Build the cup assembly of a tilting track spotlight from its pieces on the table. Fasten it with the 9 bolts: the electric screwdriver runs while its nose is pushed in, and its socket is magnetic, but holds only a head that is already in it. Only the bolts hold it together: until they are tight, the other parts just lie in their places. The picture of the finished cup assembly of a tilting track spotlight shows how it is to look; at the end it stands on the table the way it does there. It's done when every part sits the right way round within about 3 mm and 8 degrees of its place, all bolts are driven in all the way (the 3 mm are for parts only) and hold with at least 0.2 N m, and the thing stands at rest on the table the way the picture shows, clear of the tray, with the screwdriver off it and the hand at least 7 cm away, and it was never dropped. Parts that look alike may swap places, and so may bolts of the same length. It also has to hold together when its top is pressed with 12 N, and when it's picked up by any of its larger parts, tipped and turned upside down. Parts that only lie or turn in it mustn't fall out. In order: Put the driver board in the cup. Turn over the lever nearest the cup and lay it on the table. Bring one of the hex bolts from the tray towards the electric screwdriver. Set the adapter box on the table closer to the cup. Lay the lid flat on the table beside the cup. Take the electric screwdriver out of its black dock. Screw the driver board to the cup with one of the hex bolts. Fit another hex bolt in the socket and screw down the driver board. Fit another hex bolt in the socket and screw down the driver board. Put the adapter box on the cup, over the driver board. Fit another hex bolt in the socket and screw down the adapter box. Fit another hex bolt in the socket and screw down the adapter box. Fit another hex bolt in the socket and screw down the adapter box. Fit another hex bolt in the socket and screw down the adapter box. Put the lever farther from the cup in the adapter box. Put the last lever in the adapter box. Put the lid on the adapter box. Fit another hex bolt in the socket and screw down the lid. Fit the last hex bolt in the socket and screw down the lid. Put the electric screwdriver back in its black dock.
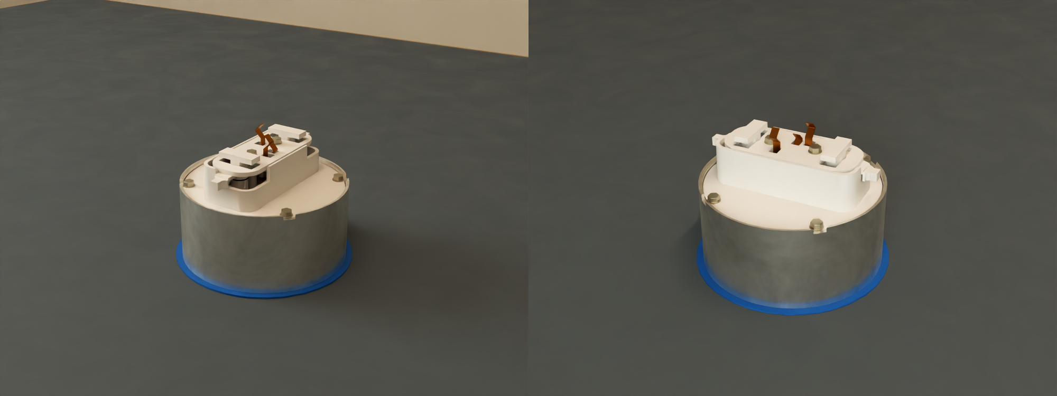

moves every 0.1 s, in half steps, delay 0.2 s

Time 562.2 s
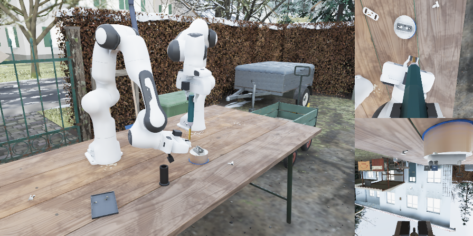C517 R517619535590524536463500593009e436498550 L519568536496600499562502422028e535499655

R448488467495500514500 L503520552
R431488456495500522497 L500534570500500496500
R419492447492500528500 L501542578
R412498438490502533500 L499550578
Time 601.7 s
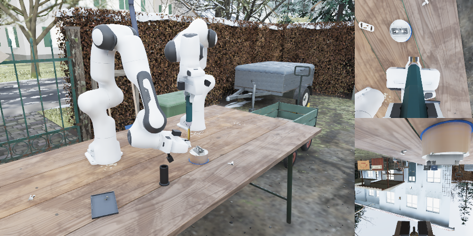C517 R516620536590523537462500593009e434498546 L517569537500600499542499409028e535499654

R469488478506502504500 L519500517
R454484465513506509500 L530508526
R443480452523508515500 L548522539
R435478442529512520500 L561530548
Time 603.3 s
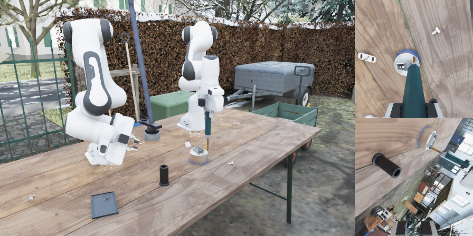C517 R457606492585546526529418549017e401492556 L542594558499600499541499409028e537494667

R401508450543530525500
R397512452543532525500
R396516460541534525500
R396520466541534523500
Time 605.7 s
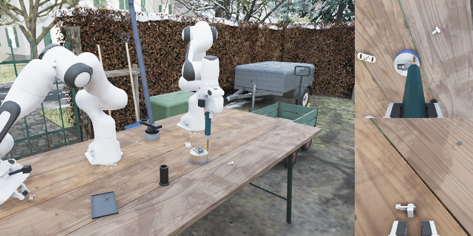C517 R351651470562578506511498401017e396524499 L542594558499600499541499409028e537494667

R500500500
hold
hold
hold
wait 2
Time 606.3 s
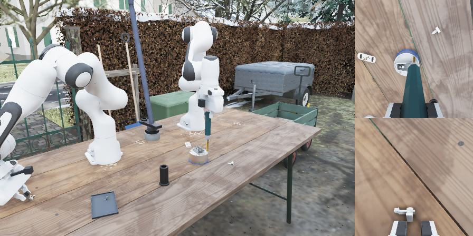C517 R352652470562579506512498401017e396524499 L542594558499600499541499409028e537494667

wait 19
R502502502 L500500502
R504502504 L500502502
R506506506 L500502502
R508508504 L500502500
R508508504
R506506502498500500483 L502500498
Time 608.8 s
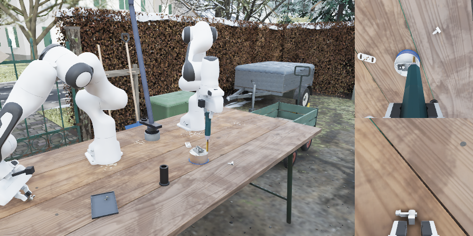C517 R353653471562579506512498401017e397525499 L542595558499600499541499409028e537494667

R502504502 L502500500
L500502500
hold
L500502500
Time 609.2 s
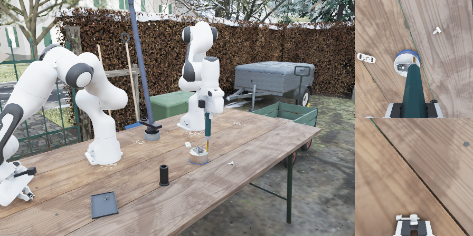C517 R353654471562579505512497401007e397525499 L542596558499600499542499409028e537494667

hold
hold
hold
hold
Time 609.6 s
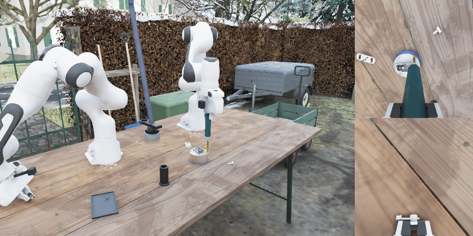C517 R353654471562579505512497401007e397525499 L542596558499600499541499409028e537495667

hold
hold
hold
hold
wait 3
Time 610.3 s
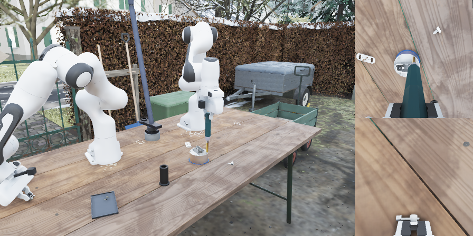C517 R353654471562579505512497401007e397525499 L542596558499600499541499409028e537495667

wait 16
R500498502500500502500
R500496502500500508500
R500494500499500516500 L500500500
R502496498498500526500 L500504500
R502498500496500532500 L500506500
R502502500496500536500 L500508500
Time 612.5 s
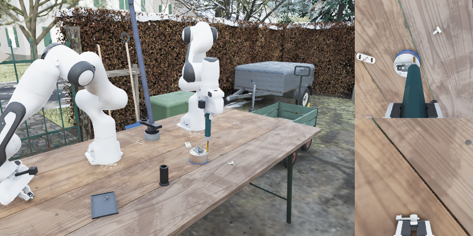C517 R353653471555583504512497401007e401521501 L542596558499600499541500409028e538495667

R500502500496500538500 L500510500
R502502500496500538500
R502500500496500536500 L500508502
R502500500498500536500
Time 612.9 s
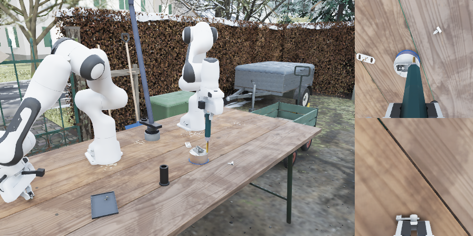C517 R353653472532595501512497401007e411517505 L542597558499600500542500409028e538495666

R502502500498498538500
R502502500496498538500
R502502500496500538500e548512499
R502500500496500536500
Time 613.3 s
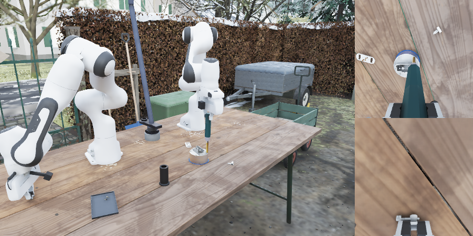C517 R354653472506600498513497401007e419516507 L542597558499600499542500409028e538495666

R502500500498500536500 L500508502
R500500500498500534500
R502502500498500532500 L500508500
R500502500496500526500 L500508500
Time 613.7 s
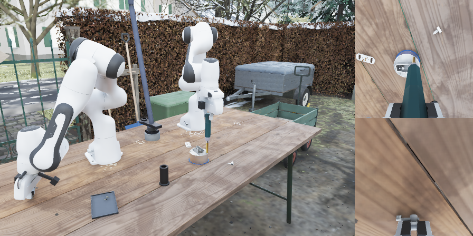C517 R354653472480598495513497401007e428520506 L542597558499600499542500409028e538495666

R500504500499500516500
R500504502500500508500
L502508502
R500502500
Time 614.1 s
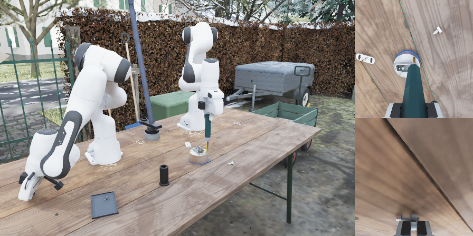C517 R354653472465593493513498401007e432523504 L542597558499600499542500409028e538495666

hold
L500508500
hold
hold
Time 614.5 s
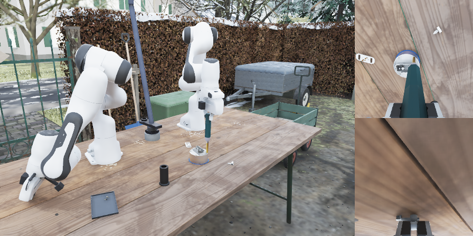C517 R354653472464593493514498401007e432524504 L542597558499600499542500409028e538495666

hold
hold
L500508500
hold
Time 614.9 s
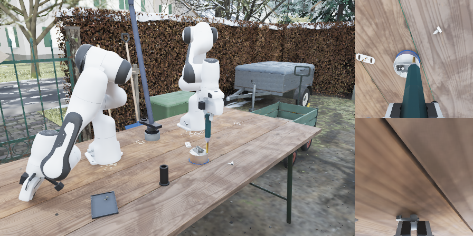C517 R354653472464593493514498401007e431524504 L542597558499600499541500409028e538495666

L498508502
hold
L500508502
hold
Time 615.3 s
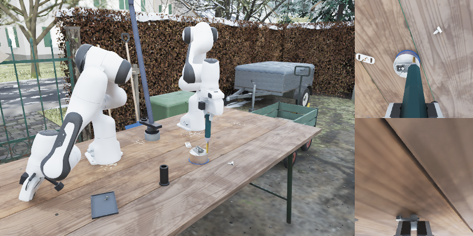C517 R354653472464593493514498401007e432524504 L542598558499600499542500409028e538495666

L500508500
L500508500
hold
hold
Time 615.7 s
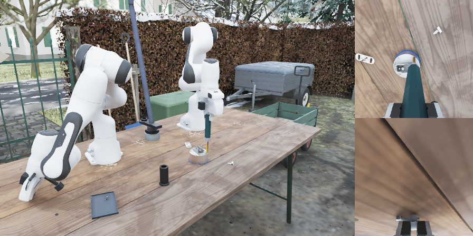C517 R354653472464593493514498401007e432524504 L542598558499600500542500409028e538495666

hold
hold
hold
L500506500
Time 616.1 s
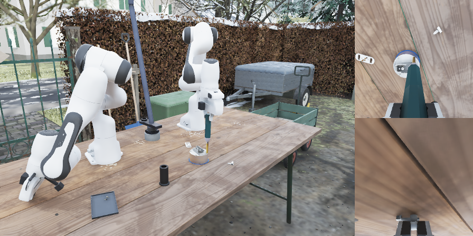C517 R354653472464593493514498401007e432524504 L542598558499600500542500409028e538495665

L498502500
L498502502
L498502502
hold
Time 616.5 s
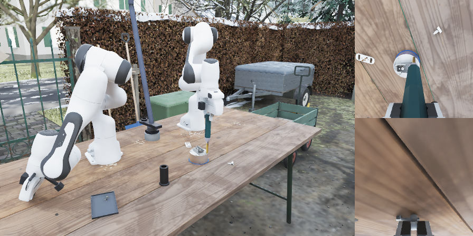C517 R354653472464593493514498401007e432524504 L542597558499600500542500409028e538495666

hold
hold
L500508500
L500510500
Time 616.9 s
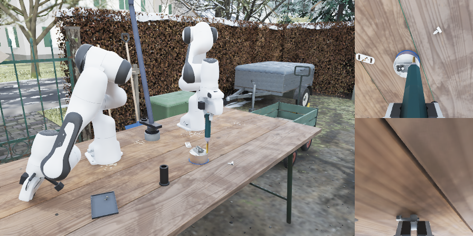C517 R354653472464593493514498401007e432524504 L542597558500600499542500409028e538495666

L500510500
hold
hold
hold
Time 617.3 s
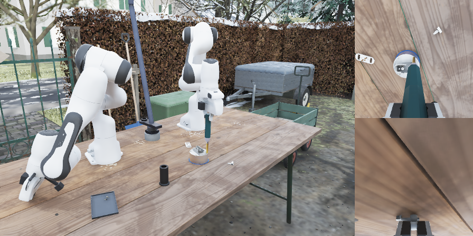C517 R354653472464593493514498401007e432524504 L542598558500600500543500410028e538495665

hold
hold
hold
hold
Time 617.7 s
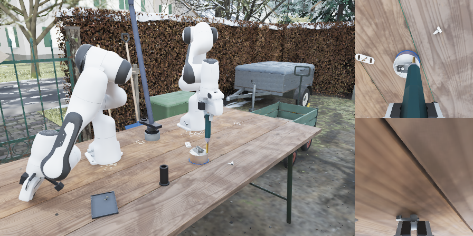C517 R354653472464593493514498401007e432524504 L542598558500600500542500409028e538495665

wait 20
L500508500498496500500
R500500498502500502500 L500506500498492500500
L500502500
R500502500 L500496500
R498502500 L500494502
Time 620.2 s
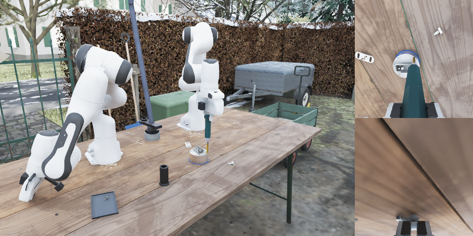C517 R354653472463593494513499401007e432524503 L542598558500600500545500411028e538495666

R500504500500500500514 L500492502
R500502500500500500510 L500486500
L500484498
L500488500
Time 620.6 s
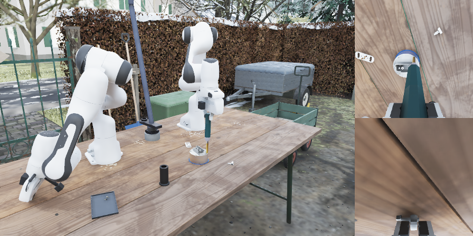C517 R354654472463593494514499401021e432525503 L542596558499600499545499411028e537495667

hold
L500498500
hold
hold
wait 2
